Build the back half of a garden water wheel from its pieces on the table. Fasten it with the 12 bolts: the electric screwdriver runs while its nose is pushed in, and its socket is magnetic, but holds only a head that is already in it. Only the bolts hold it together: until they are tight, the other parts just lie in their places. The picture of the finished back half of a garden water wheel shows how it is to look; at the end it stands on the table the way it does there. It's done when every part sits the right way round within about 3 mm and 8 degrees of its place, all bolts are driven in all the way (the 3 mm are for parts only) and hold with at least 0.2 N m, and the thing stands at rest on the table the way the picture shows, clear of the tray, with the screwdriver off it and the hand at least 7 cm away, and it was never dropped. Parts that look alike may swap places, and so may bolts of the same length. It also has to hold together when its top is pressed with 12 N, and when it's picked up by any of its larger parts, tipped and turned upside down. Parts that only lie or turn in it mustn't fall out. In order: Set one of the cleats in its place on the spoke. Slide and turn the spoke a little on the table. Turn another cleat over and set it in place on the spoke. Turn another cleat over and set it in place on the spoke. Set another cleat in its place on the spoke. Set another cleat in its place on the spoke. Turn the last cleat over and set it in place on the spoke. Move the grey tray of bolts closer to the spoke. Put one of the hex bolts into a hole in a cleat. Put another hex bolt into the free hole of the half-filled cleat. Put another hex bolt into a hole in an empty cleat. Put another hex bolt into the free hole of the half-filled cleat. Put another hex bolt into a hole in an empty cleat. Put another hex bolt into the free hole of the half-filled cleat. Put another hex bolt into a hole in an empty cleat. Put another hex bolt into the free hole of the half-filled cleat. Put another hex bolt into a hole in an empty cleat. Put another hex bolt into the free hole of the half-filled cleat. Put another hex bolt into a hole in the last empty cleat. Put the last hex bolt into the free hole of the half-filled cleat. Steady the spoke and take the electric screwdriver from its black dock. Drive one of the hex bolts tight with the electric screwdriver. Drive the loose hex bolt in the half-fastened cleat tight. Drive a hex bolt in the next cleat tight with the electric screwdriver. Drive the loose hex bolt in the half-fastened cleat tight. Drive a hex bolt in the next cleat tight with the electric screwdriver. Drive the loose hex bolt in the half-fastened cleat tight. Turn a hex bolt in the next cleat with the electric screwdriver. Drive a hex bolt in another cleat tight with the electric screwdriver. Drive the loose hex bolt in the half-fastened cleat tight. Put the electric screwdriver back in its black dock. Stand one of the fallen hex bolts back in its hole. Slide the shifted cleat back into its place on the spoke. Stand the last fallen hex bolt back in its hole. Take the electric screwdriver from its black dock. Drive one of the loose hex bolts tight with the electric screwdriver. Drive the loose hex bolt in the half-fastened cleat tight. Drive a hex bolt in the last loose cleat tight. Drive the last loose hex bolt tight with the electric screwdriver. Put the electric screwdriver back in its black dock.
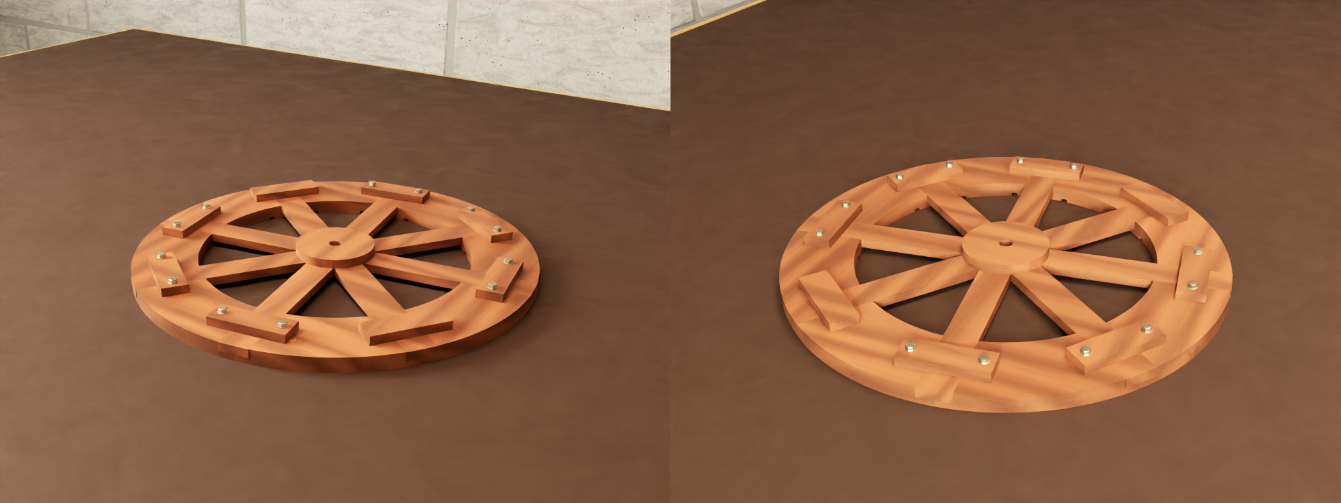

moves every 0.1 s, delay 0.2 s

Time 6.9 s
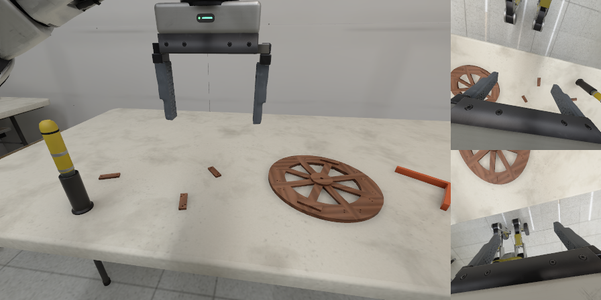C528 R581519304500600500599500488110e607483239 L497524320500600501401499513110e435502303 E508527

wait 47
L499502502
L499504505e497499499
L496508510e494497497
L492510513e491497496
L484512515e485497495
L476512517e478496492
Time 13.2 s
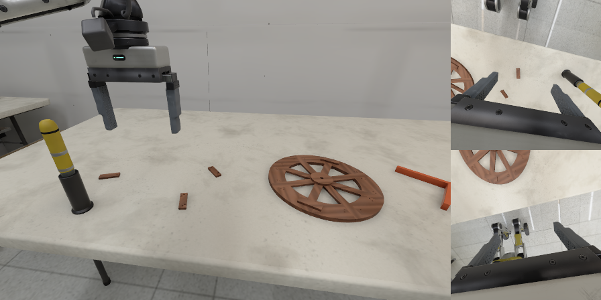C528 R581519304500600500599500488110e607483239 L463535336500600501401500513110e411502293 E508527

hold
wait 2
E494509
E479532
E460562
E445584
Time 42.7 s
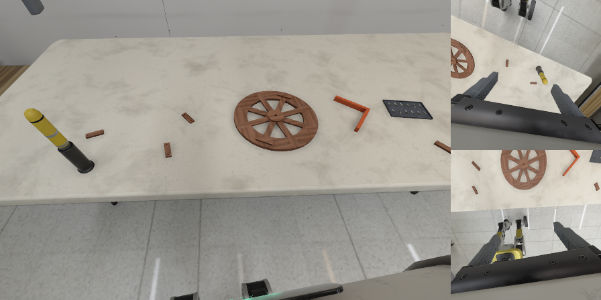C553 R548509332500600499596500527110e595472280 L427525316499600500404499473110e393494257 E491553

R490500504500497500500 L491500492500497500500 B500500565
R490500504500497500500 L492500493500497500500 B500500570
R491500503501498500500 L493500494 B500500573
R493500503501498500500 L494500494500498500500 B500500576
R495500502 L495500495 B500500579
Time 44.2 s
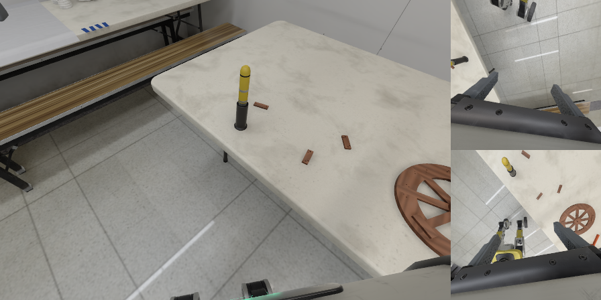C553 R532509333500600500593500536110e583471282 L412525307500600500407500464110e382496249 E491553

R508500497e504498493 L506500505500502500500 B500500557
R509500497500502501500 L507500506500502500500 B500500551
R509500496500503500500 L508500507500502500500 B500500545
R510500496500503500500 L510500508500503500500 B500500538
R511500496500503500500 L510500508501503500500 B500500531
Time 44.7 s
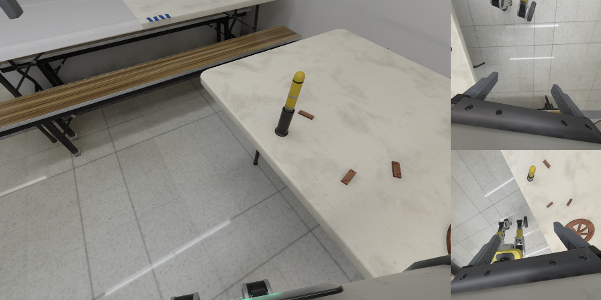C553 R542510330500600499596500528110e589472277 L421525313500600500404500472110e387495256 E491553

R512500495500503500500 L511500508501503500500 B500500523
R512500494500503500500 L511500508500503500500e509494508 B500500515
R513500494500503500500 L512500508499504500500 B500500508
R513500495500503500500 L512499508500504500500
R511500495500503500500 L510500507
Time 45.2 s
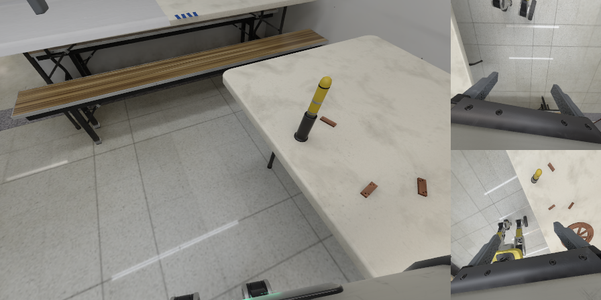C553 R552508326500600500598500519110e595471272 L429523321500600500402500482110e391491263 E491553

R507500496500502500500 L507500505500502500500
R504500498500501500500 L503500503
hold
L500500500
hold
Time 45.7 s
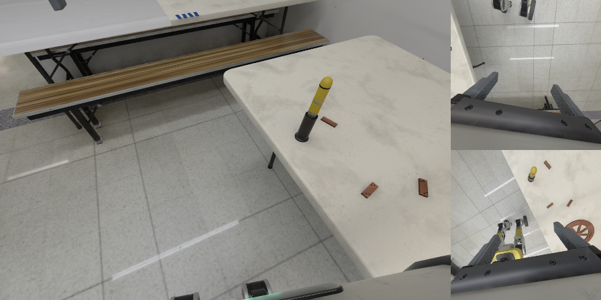C553 R555508325500600500599500516110e597472270 L432523323500600500401500485110e394490266 E491553

hold
L500500500
hold
B502500500
B510500498
R501500500 L501500502 B524500496
R503501501500501500500 L502501504500501500500 B539500494
R503502502 L503502505 B550500493
R502501501 L503501504 B556499491
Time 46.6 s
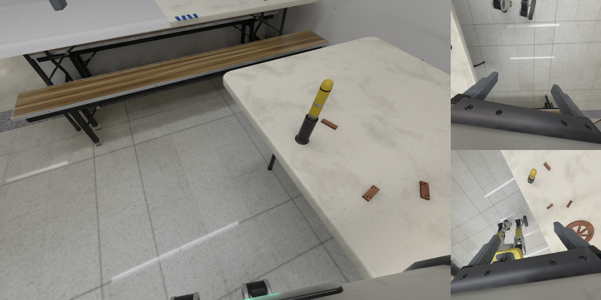C553 R556508330500600500599500513110e597473275 L434523333500600501401500488110e393491277 E491553

R502500499 L502500502 B557499491
R502500499500501500500 B554500492
R500500500 B547500493
R498499500500500500500 L498500499 B536500494
R498499499500499500500 L499499497 B521500496
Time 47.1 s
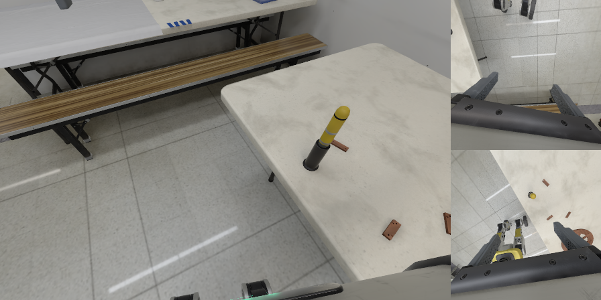C554 R555510333500600500599500515110e598474278 L432525333500600500401500485110e394492275 E491553

R498499499 L498499496
B500500495
R502499497 L502499499 B501500488
R507501497500502500500 L508500505500502500500 B505500479
R511502496500503500500 L511501509499503500500 B508499472
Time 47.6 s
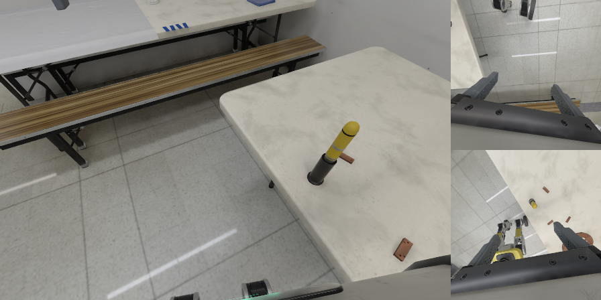C553 R555509319500600500599500514110e597474263 L432525320500600501401500487110e393492265 E491553

R512500494500503500500 L512500508499503500500 B510499465
R512499493500503500500 L512500507500503500500 B512500458
R511500493500503500500 L511500507501503500500 B513500451
R510500494500503500500 L510501507500503500500 B514499444
R511500494500503500500 L512500506500503500500 B516499439
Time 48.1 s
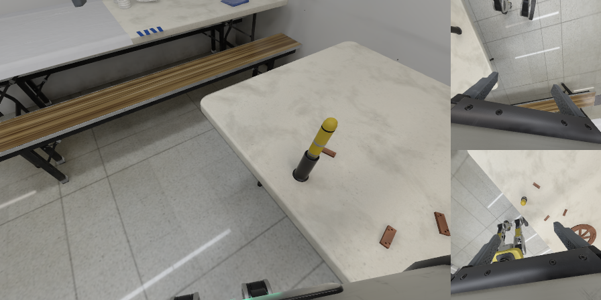C553 R565511324500600500600500508110e607478266 L443527333500600500400500493110e403494281 E491553

R510500494499503500500 L512500505500503500500 B517499434
R507500495499503500500 L509500505500503500500 B518499430
R506500495500502500500 L507500504500502500500 B518499426
R507500495500501500500 L507500503501502500500 B519499423
R506500496500501500500 L506500503 B520498421
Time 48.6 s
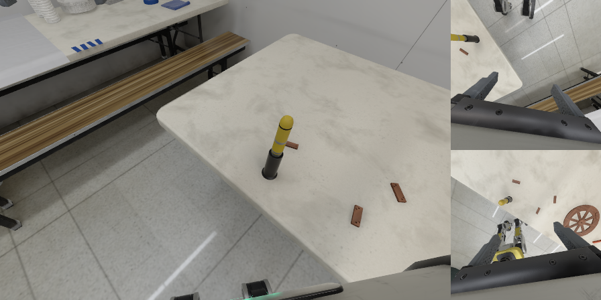C552 R572510315500600500600500498110e609479255 L451525335500600500400500503110e409492287 E491553

R504500497500502500500 L505500503500501500500 B521498420
R503500498 L504500502 B521499419
R502500499 L502500501500501500500 B520499418
R501500499 B520498419
B520498421
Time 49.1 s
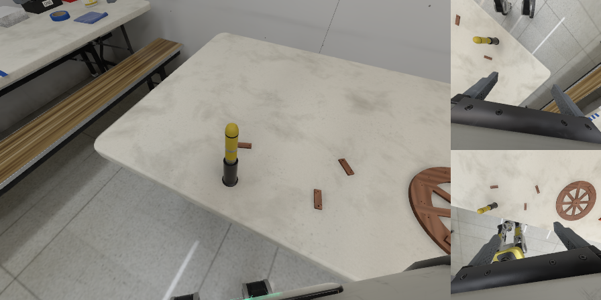C553 R575511313499600500600501496110e611481253 L455526337500600500400500505110e411492289 E491553

R499500501 L500500499 B520499423
R497500502 L497500498500499500500 B519499426
R496499502500499499500 L495499497 B518499430
R496500503500498500500 L495500497500498500500 B516499434
R495500504500498500500 L494500497 B515499439
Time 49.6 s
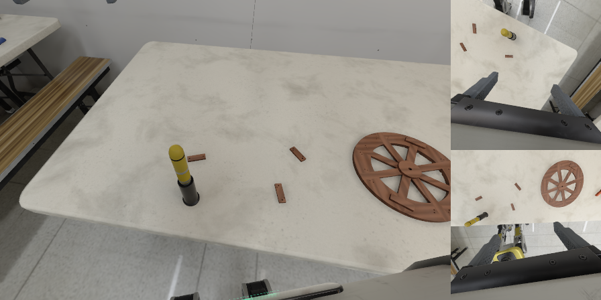C553 R575508313500600500600500494110e609478255 L455523338500600500400500507110e409490287 E491553

R493499504500498500500 L493500496500498500500 B514499445
R492499505500497500500 L491500495501497500500 B513499451
R491500506500497500500 L490500495500497500500e492498492 B511500457
R491500506500498500500 L490500494500498500500 B509500464
R490500506500497500500 L489500493500498500500 B507500471
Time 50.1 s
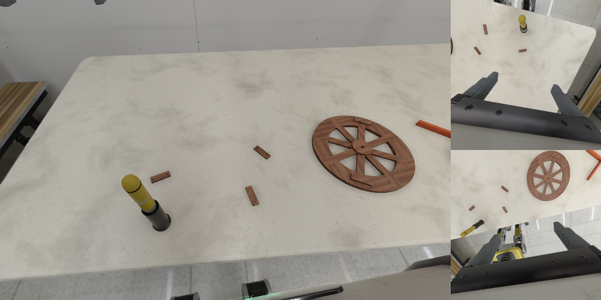C553 R570509316500600499600500504110e608477259 L448524330500600500400500497110e406491277 E491553

R489500506501497500500 L488500493500497500500 B505500479
R488500507501497500500 L488500493500496500500 B503500487
R488500506500496500500 L488500492500496500500 B501500494
R489500506500497500500 L488500492500497500500
R491500505500498500500 L490500493500498500500
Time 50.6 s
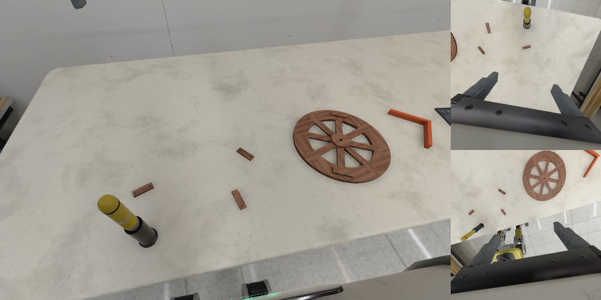C553 R560512328500600500599500512110e601478273 L438528332500600500401500489110e397495275 E491553

R494500503500498500500 L494500496500498500500
R497500502 L497500498
hold
hold
hold
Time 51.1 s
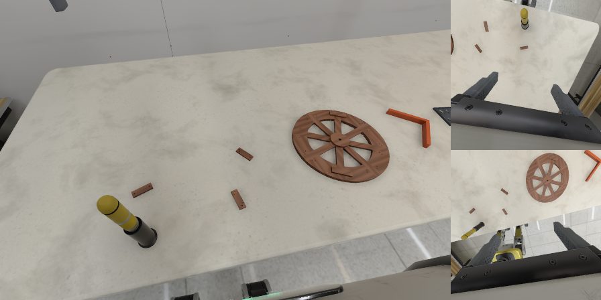C553 R556512330500600500599500516110e599476275 L433528329500600500401500485110e394496272 E491553

hold
hold
L500500500
E508500
E524500
E538500
E536500
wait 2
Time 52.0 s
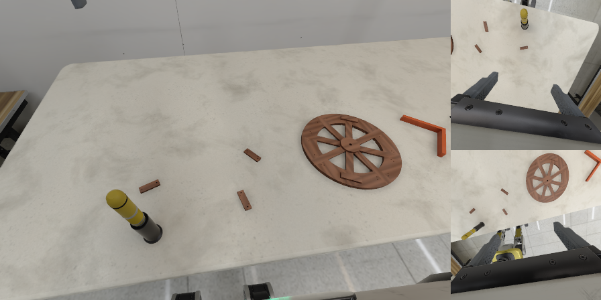C553 R561512327500600500599500510110e601477270 L438528332500600500400500490110e396496278 E498553

hold
hold
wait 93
R500502500500502502500
R500505500501504504500
R500507500501506507500e507504494
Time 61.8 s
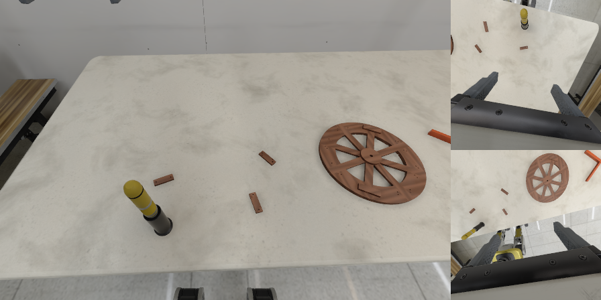C552 R570506316500600500600500500110e605471255 L449522334500600500400500500110e402489284 E500553

R499509501501507510500
R498511501501510512500e511508491
R497513500501512514500
R495514500500514517500e516513487
R493515501499516520500e516515486
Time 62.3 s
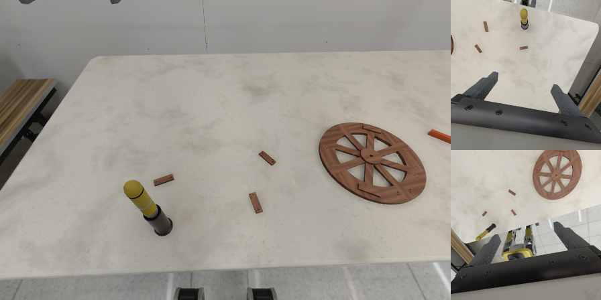C552 R570511317482598503597518485110e611475251 L449522334500600500400500500110e402489284 E500553

R490515502498518523500e518519486
R487514502496520526500e519523486
R485513503494522529500e520526486
R482511504492523531500e520530486
R479508504488523534500e519534488
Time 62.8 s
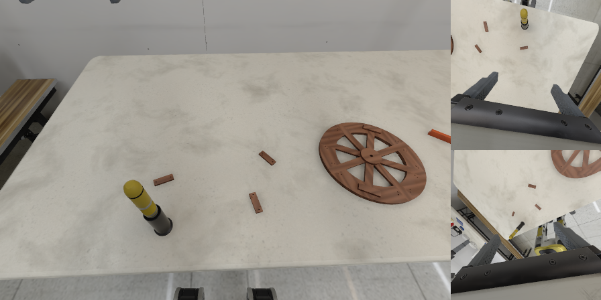C552 R563520318440579513565557450110e620486243 L449522334500600500400500500110e402489284 E500553

R477505505484523537500e517538490
R477501507481523539500e516542492
R479498508478521541500e514545495
R483496510477517541500
R489495513480512539500
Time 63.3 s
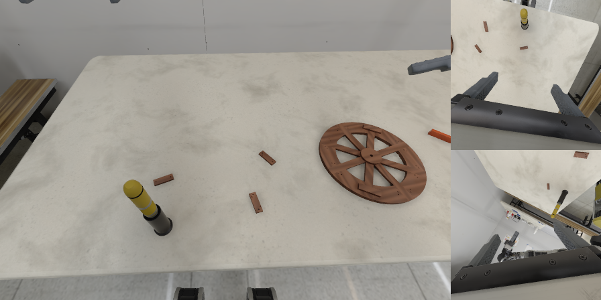C552 R551521321409530529491554416110e630507239 L449521334500600500400500500110e402489284 E500553

R495494515483507537500
R497495517486504534500e499547513
R494498520486502532500e495546519
R487501521485500530500e492543525
R478506521484497528500e488540529
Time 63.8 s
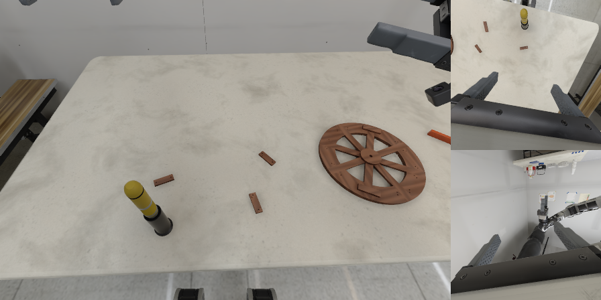C552 R547518331411477539459503409110e631533246 L449521334500600500400500499110e402489284 E500553

R469509520482495525500e483535533
R460513520479493522500e479529537
R452521526470492518500e476524541
R451530535460492512500e475516541
R458537538454494506500
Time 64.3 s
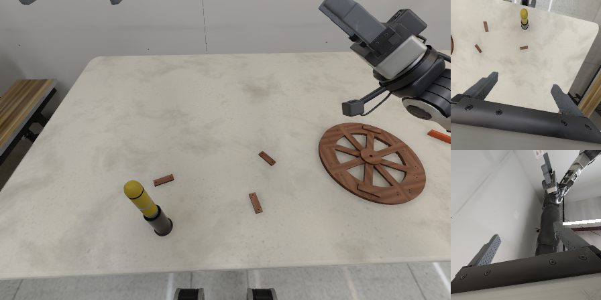C552 R528525343422457546478450416110e620551266 L449521334500600500400500499110e402489284 E500553

R467540533453496502500
R472541524454496500500
R474540514455496499500e486492523
R473538504455495498500
R471533493454493498500
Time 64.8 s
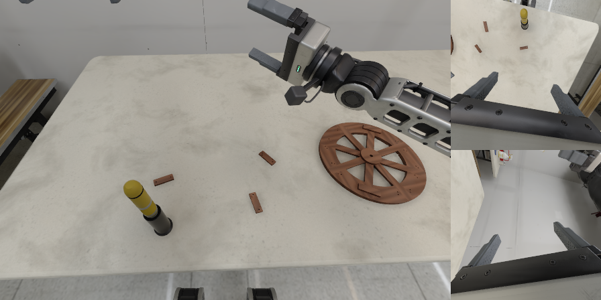C552 R508546358419500558488402483110e609552281 L449522334500600500400500500110e402489284 E500553

R471526484455494498500
R473520477458494497500e484484521
R478514473461495496500e486478520
R482508470464495494500e487478518
R486505469467495493500e486480515
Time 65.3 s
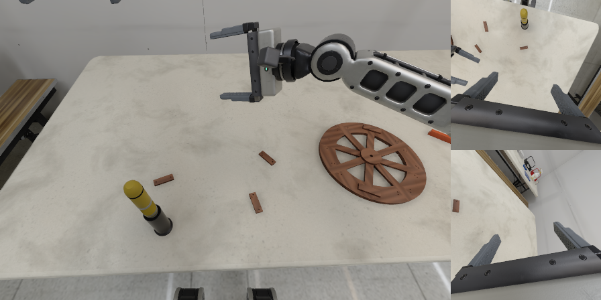C552 R494559350414539533482417553110e601544293 L449522334500600500400500500110e402489284 E500553

R489502470471496493500e487480513
R492500471474497492500
R495498472476497491500e489482510
R498496475479497492500
R499495477483497492500e491484506
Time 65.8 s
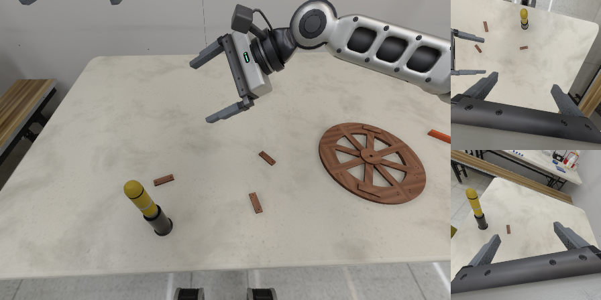C552 R488561331421561494468467589110e594533300 L449522334500600500400500500110e402490284 E500553

R500495481486498493500 Le500499500
R500496485488498494500e494488504
R501497488490499495500
R500495491494499497500
R500499493496499498500
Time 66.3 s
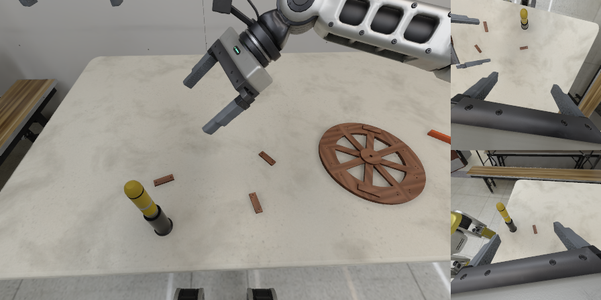C553 R485562320429566476463494593110e587531300 L446526333500600500400500501110e398493283 E500553

R500499498
hold
hold
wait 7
R500501500500500500497
R498504501
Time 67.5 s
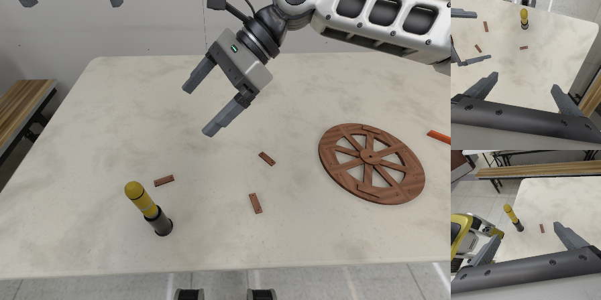C552 R487558320431567471461500592110e589527304 L449522334500600500400500499110e402489284 E500553

R495509501500500500487
R490515501
R485523501500500500478
R482531501
R479537502500500500478e481516505
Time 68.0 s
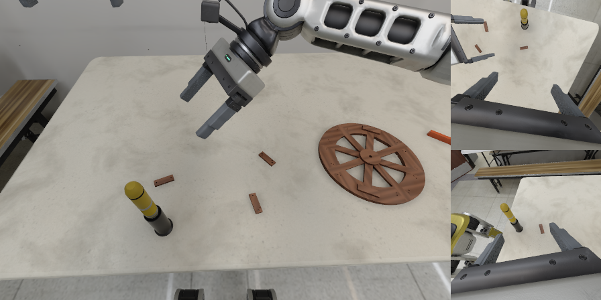C552 R482566321431567471461500592072e586530305 L449522334500600500400500499110e402489284 E500553

R476540502
R475541502500500500486
R476541503
R477540504500501500496e473520502
R478541504
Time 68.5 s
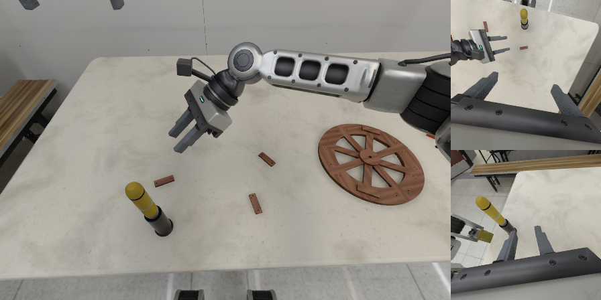C552 R469589322432567470460500592033e573542307 L449523334500600500400500499110e401489284 E500553

R479541504
R480541505
R481541505
R483540503e470519491
R486536502
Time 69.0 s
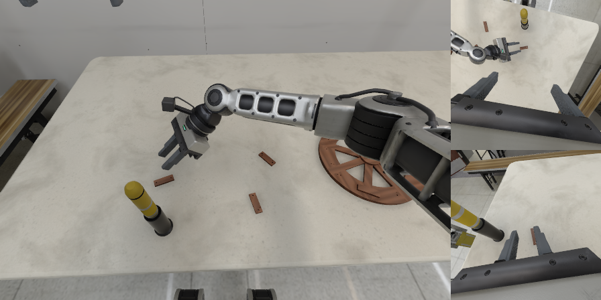C552 R459609324431566470461501592032e556555304 L449522334500600500400500499110e402489284 E500553

R490529501
R493521501
R497512501
R499505501
R500502500
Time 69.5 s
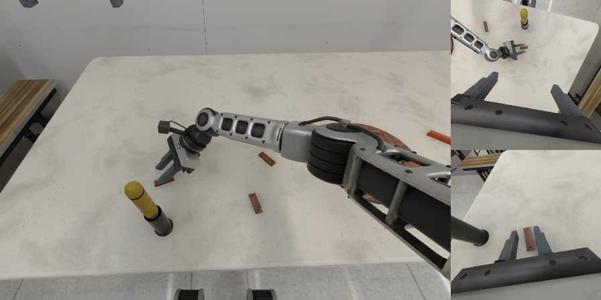C552 R454624324431567471461500592032e545561300 L449522334500600500400500499110e402489284 E500553

hold
R500500500
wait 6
R500501500
R500504500500499500500
R499507499
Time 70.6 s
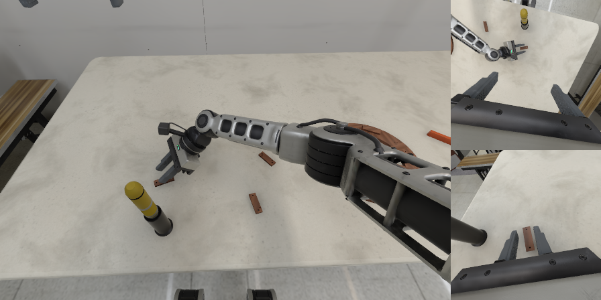C552 R454625324431567471461500592032e545562300 L449522334500600500400500499110e402489284 E500553

R498509498500499500500
R499511499
R500511499
R501510500
R501506501
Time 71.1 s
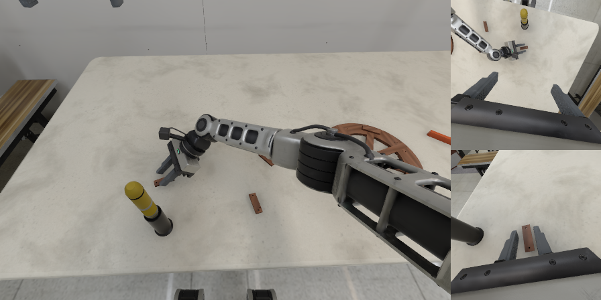C552 R453630324432567470460500592032e541564297 L449522334500600500400500499110e402489284 E500553

R500503500
hold
hold
R500500500500500500477
hold
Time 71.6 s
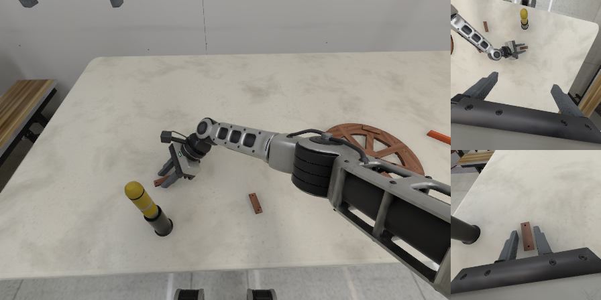C552 R453631324432567470460500592027e540565296 L449522334500600500400500499110e402489284 E500553

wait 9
R500499500
R500497500
R502493500498503500500
R505489501495506501500
R511485502491510502500e528497507
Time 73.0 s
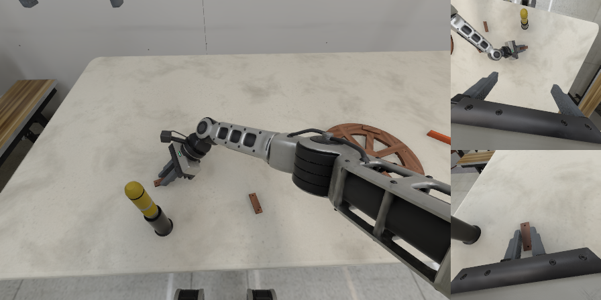C552 R454630324432567470460501592019e542564297 L449522334500600500400500499110e402489284 E500553

R518481503487514502500
R528481504484517503500
R536481504481519505500
R540483504478520505500
R541484505476519505500
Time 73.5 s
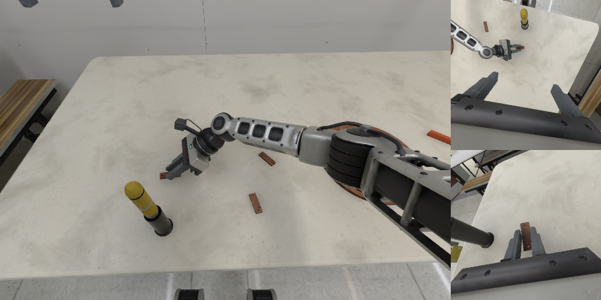C552 R466620326421556476488525596019e564564299 L449522334500600500400500499110e402489284 E500553

R543486505476518506500e543502485
R545488504475517507500
R546491505475515508500
R547493506474514508500
R547495506473513508500e523510476
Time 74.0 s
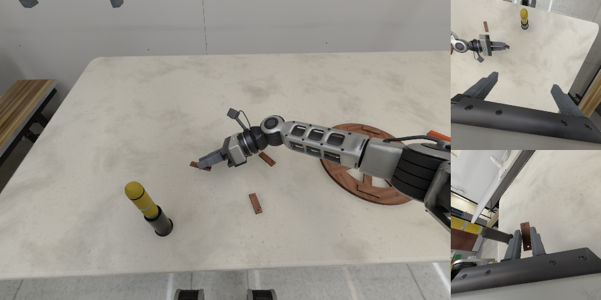C552 R490613329408536483513566574019e588566290 L449522334500600500400500499110e402489284 E500553

R547497505473511508500e517515474
R545499504474509509500e511516476
R542498504475508509500e506513481
R536498504477506508500e502509486
R529498503481504506500e499507491
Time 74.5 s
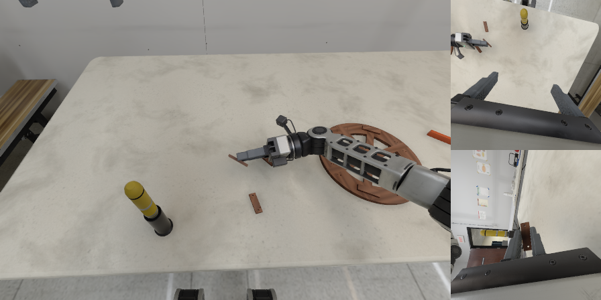C552 R513610332402517489512593534019e597572278 L449522334500600500400500499110e402489284 E500553

R520499502487503504500
R512499501493501503500e498504496
R506500500496500501500
hold
R500500500500500500500
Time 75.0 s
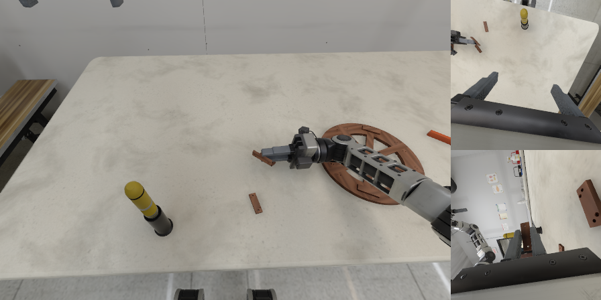C552 R526610333400505492505600507019e596575274 L449522334500600500400500499110e402489284 E500553

hold
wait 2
R500499500
R500497500500501499500
R502494501500501497500e505500493
R504491502501502493500
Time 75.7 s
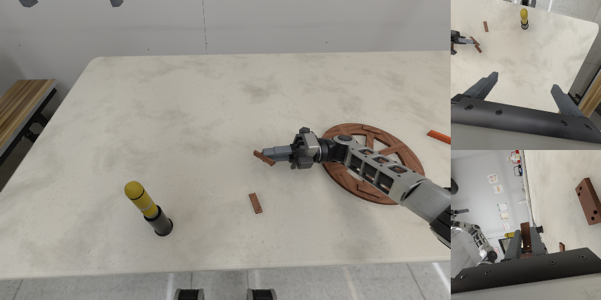C552 R526609333400506493506600506019e597575274 L449522334500600500400500499110e402489284 E500553

R509491504501504488500
R517492507501506482500
R525495510501507478500
R531499513501509475500
R535502516502511474500
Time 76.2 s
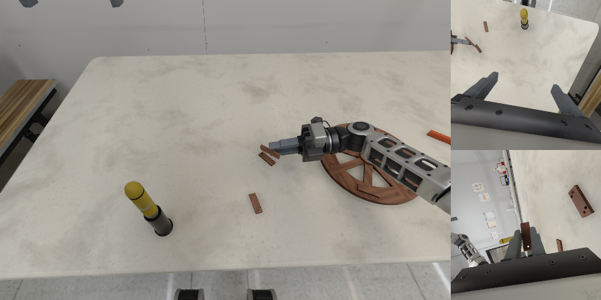C552 R535605337407537503538592506019e608567270 L449522334500600500400500499110e402489284 E500553

R537504516503512473500
R537505516504513473500
R537508516505514474500
R537510516506515475500
R538511516507515475500
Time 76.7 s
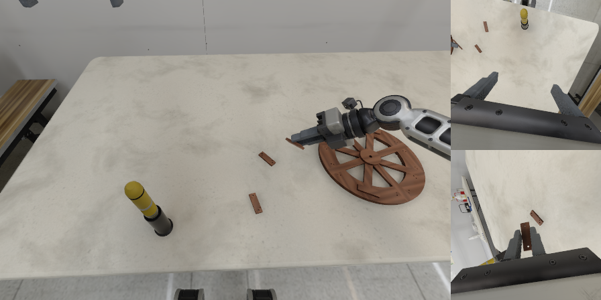C552 R553608345436573524575566499019e619552268 L449522334500600500400500499110e402489284 E500553

R538512516508516475500
R536514516509516476500
R535515517510516477500
R535516517511516477500
R533517515513516478500
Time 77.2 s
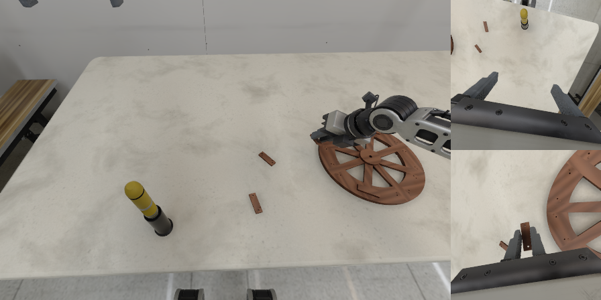C552 R573615354484585550594528481019e620549268 L449522334500600500400500499110e402489284 E500553

R528518512513514480500
R522518509512512483500
R516516507509509487500
R509512504506506491500
R504509501504504495500
